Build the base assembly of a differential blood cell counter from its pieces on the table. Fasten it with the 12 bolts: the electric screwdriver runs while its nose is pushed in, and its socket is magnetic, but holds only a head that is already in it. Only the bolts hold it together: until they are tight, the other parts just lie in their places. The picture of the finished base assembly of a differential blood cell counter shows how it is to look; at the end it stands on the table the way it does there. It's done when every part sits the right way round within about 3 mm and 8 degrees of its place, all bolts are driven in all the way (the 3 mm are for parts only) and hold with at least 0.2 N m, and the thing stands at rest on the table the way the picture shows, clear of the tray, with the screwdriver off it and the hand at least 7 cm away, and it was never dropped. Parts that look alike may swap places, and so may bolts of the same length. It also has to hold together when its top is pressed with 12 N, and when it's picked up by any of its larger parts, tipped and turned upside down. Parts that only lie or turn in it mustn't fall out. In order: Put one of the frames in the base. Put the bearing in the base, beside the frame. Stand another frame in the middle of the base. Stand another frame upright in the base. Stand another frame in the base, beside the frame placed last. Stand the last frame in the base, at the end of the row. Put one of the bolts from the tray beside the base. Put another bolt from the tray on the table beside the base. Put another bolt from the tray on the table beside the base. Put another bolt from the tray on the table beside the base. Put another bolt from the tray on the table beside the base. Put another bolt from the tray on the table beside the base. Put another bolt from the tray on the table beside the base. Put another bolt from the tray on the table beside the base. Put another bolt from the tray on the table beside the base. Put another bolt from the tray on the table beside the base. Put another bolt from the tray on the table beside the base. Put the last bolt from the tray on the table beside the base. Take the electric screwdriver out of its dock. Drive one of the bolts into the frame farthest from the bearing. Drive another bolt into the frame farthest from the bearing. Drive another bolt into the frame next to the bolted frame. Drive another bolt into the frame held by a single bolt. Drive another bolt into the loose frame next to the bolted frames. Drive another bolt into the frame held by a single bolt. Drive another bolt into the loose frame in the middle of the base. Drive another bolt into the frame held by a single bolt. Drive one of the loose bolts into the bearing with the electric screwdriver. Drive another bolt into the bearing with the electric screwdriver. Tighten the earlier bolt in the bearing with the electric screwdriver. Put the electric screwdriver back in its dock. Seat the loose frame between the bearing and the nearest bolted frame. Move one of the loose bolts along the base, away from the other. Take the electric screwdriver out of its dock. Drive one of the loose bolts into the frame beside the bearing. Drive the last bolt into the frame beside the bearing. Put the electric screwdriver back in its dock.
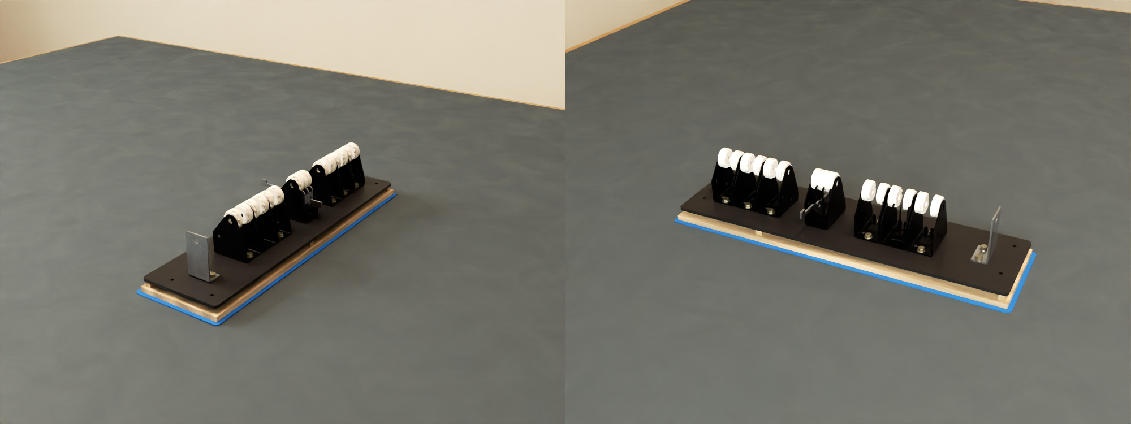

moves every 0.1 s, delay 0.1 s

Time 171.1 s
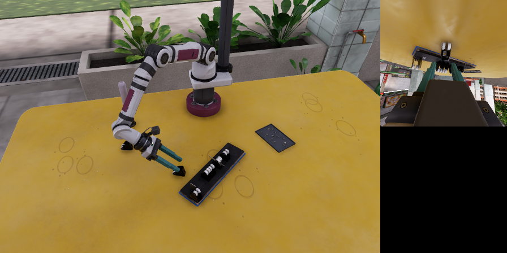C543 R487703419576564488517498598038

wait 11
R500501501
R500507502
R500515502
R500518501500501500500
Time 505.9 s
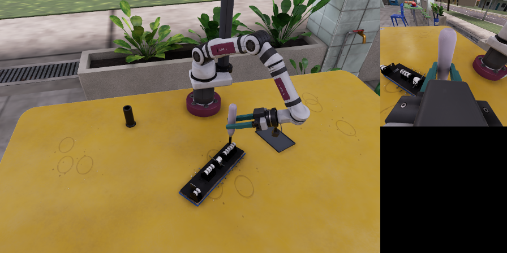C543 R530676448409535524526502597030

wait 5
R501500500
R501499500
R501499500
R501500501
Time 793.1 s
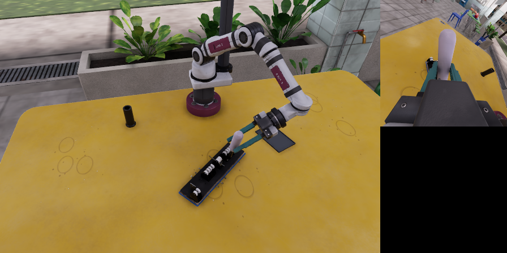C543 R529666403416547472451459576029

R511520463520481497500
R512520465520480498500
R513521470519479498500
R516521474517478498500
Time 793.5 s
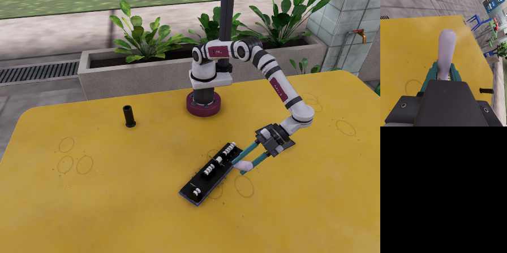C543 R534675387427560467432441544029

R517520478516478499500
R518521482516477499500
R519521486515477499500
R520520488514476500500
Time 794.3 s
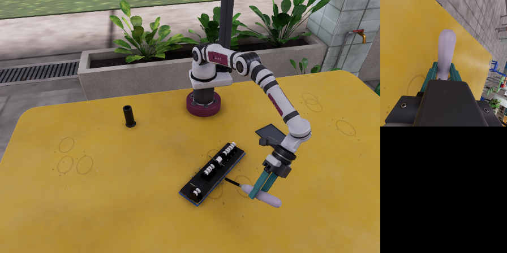C543 R548694375452576456428437469029

R500526505503494500500
R498518504
R498508502
R499502501
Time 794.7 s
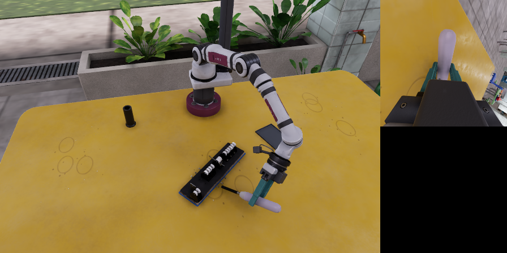C543 R548705377457578454433439458029

hold
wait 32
R500500500
R499502500
R498504500
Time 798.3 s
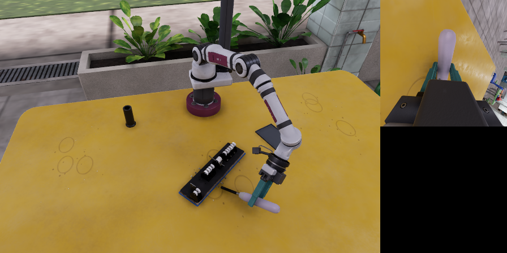C543 R548706377457578455433439458029

R498503501
R499502501
hold
R500501500
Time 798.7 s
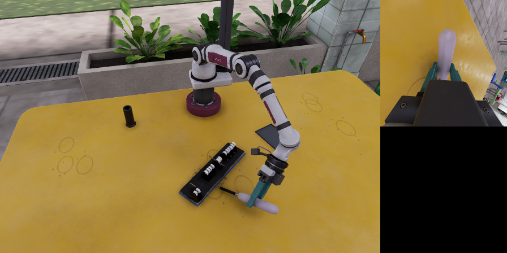C543 R547707377456578455433438458029

R499500499
R499501499
hold
hold
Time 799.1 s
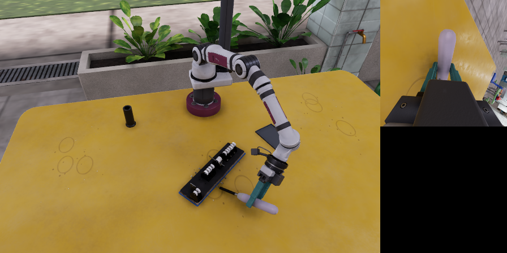C543 R547707377456578455433438458029

hold
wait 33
R499500500
R497499502
R496499502
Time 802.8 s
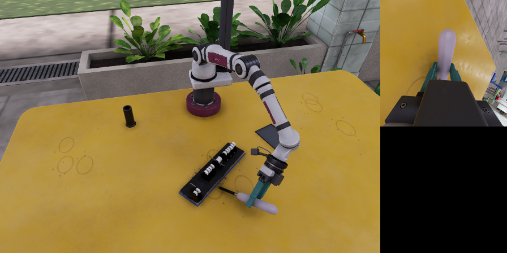C543 R546707378456578455433438458029

hold
R499500501
R499500501
R499499501
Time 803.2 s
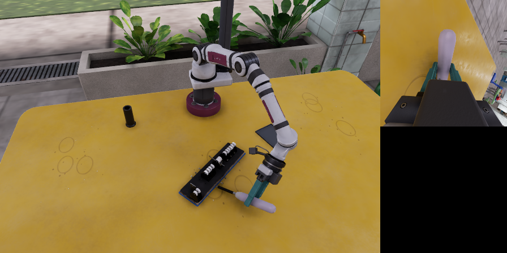C543 R545707378456578455433438458029

hold
R499499501
R499500502
R499500501
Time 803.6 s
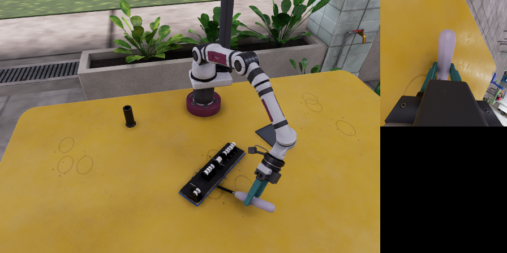C543 R545707379457578455433439458029

R499500500
R499499500
R499499501
R500499500
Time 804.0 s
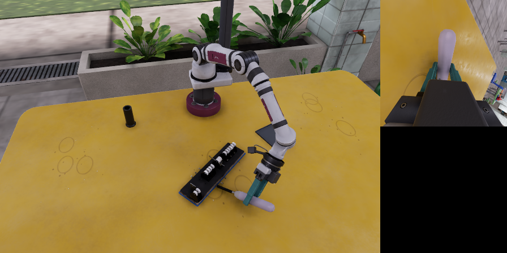C543 R545707379457578455433439458029

R501499500
R503498498
R506497496
R507496494
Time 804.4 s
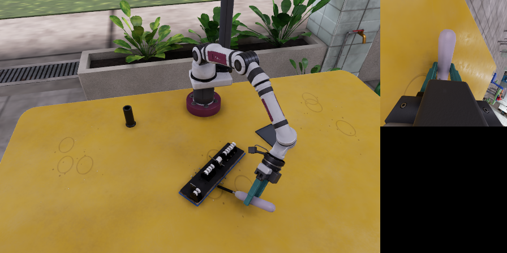C543 R546706378457578455433439458029

R508496494
R506497496
hold
hold
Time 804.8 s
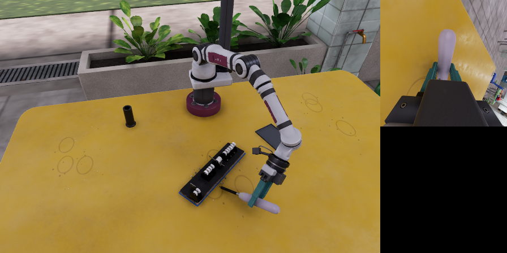C543 R548705377457578455433439458029

hold
hold
hold
hold
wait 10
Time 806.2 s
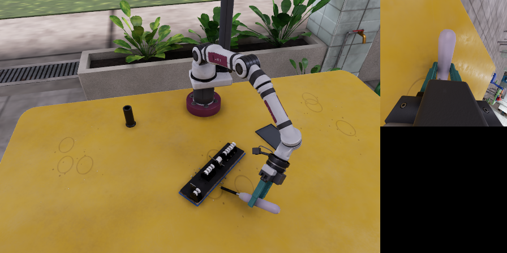C543 R548705377457578455433439458029

hold
hold
hold
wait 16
R500500500
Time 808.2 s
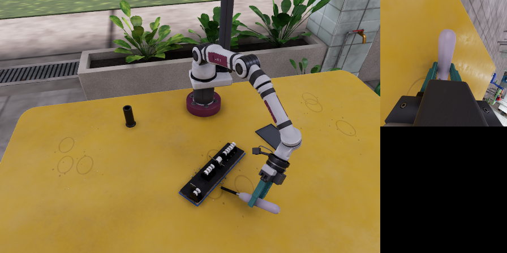C543 R548705377457578455433439458029

R497502502
R494504505
R493503505
R494502504
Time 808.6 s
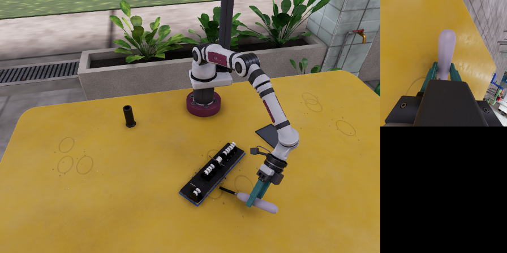C543 R546707378457578454433439458029

R497501502
R499500501
hold
R500499501
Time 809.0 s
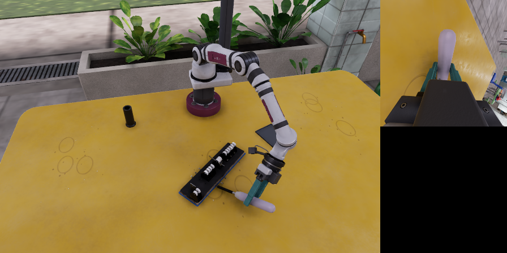C543 R545707379456578455433438458029

R499499501
R499500501
R499500501
R499500500
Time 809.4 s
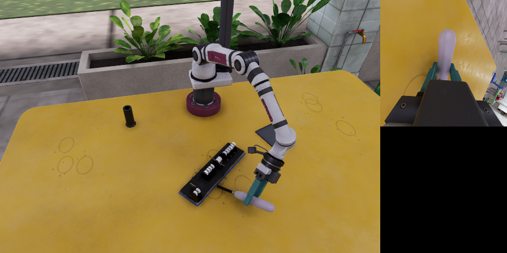C543 R545707379457578455433438458029

R498499500
hold
R498500501
hold
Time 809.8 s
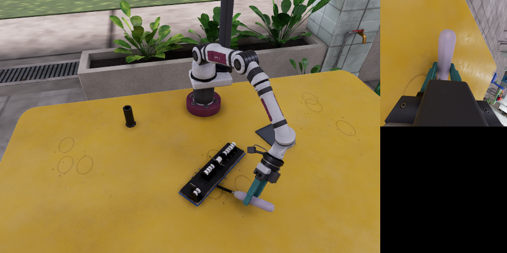C543 R545707379457578455433439459029

hold
R498501500
hold
R498500500
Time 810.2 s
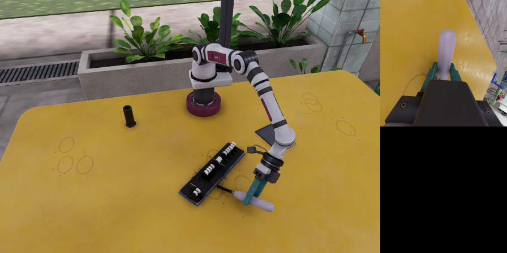C543 R544707379457578455433439459029

R499499499
R501498498
R504497497
R507496496
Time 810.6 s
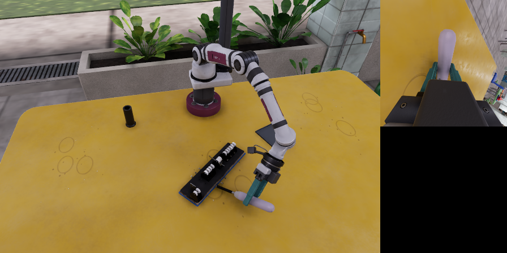C543 R545706379457578455433439458029

R508496495
R508497494
R505498496
hold
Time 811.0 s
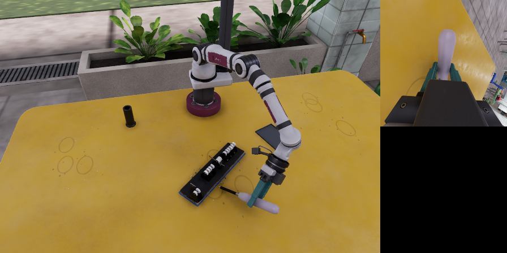C543 R548705376457578455433439458029

hold
hold
hold
hold
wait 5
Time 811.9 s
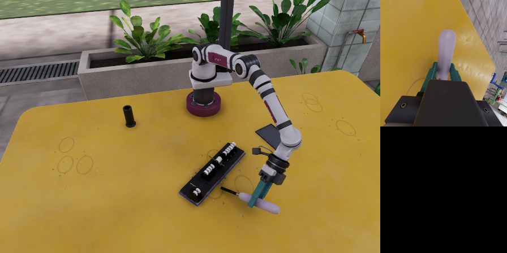C543 R548705376457578455433439458029

hold
hold
hold
hold
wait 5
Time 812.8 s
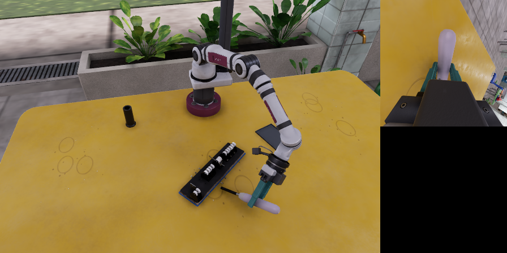C543 R548705376457578455433439458029

hold
hold
hold
hold
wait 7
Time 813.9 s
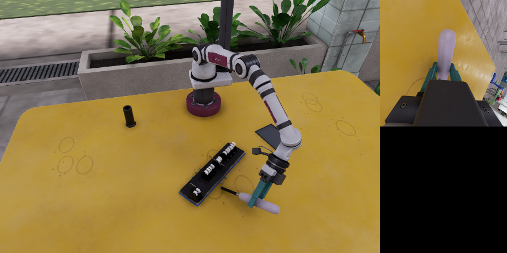C543 R548705376457578455433439458029

hold
hold
hold
hold
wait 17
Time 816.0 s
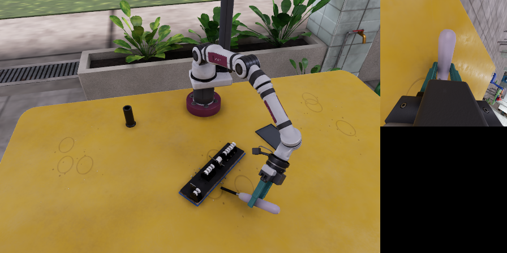C543 R548705376457578455433439458029

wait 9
R500496500
R500492500
R500487500
R499482500
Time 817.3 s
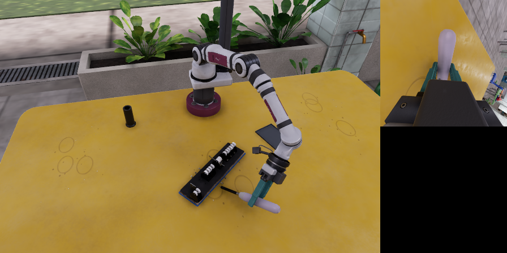C543 R548704376457578455433439458029

R494479503499505501500
R486479507498511501500
R477477510495518502500
R471476513493523504500
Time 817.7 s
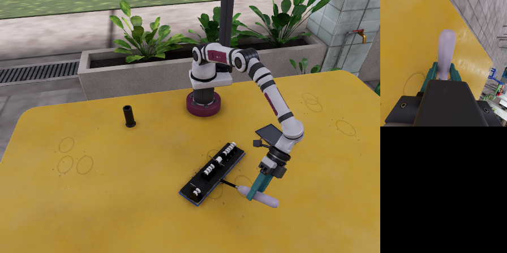C543 R545695378453577457430438464029

R469477514492525505500
R469478516491526505500
R470479517489526506500
R471481518488525506500
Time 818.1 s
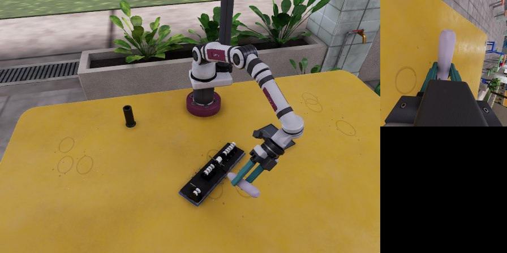C543 R530684385434569470427431503029

R473483518487525506500
R475483518486524507500
R477482519486523507500
R479482520485523507500
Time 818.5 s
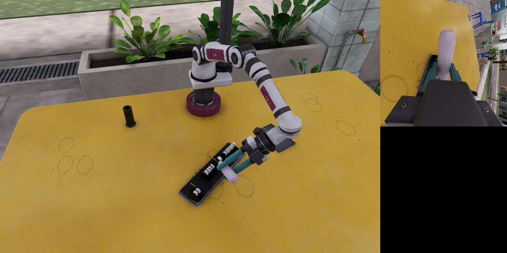C543 R520677392421559482439430537029

R482482520484523507500
R484482520484522508500
R486482520483521508500
R488483520482521508500
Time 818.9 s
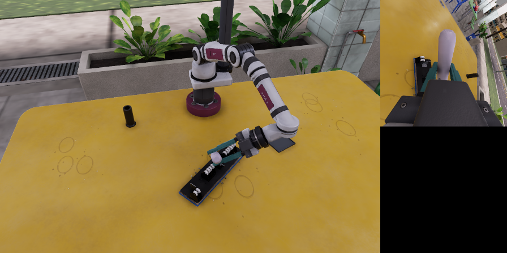C543 R511668402412547499467440573029

R491484520482520509500
R492485520482519509500
R493488520482519509500
R495492520481519509500
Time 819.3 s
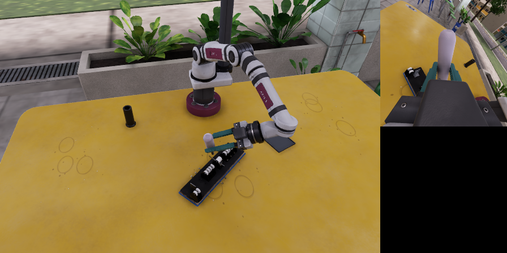C543 R507662409409539512494458591029

R497496519481518509500
R499499519481518509500
R501506517483516508500
R502515513487512507500
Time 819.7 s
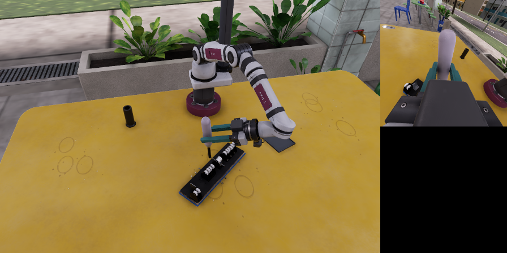C543 R506660418409533526523487596029

R502519508492507505500
R501520503
R501518500499501500500
R501515499
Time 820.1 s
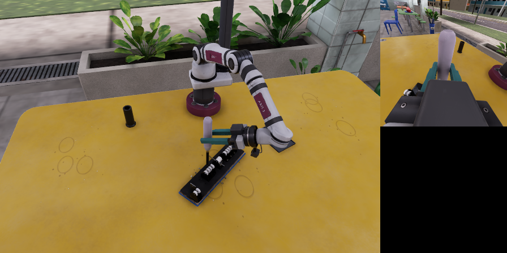C543 R506668422411530533535502593029

R501510499
R500506499
R500503499
hold
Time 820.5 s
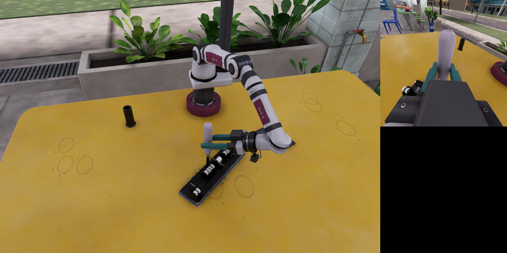C543 R507672421411531533536502593029

hold
hold
hold
hold
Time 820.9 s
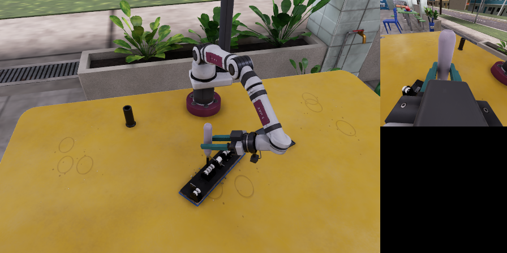C543 R507673421411531533536502593029

hold
hold
hold
hold
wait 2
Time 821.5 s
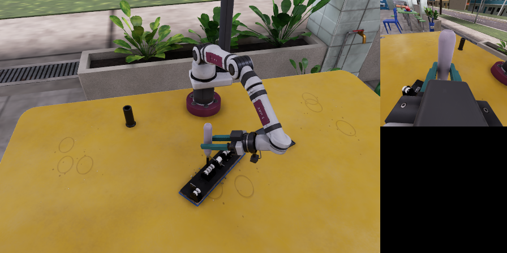C543 R507673421411531533536502593029

hold
hold
hold
hold
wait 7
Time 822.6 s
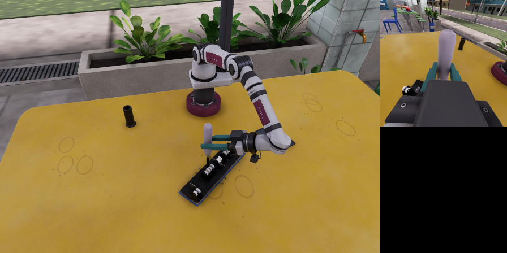C543 R507673421411531533536502593029

hold
hold
hold
hold
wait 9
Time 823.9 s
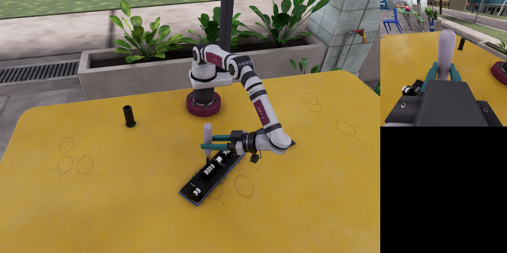C543 R507673421411531533536502593029

hold
hold
hold
hold
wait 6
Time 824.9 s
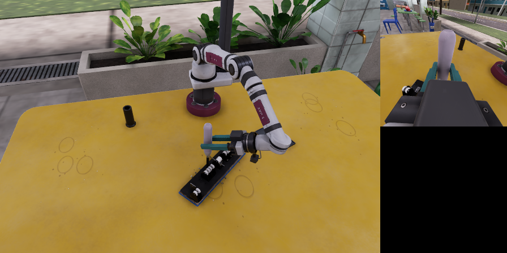C543 R507673421411531533536502593029

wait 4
R500500500
R500502499
R500503499
R499502500
R499501500
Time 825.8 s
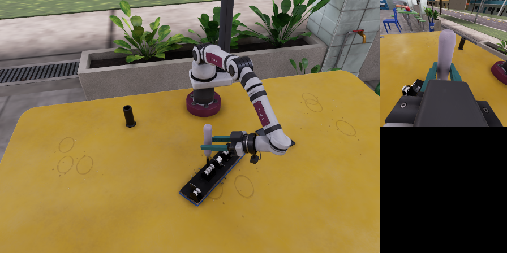C543 R507674421411531533536502593029

R500501500
hold
R500500500
hold
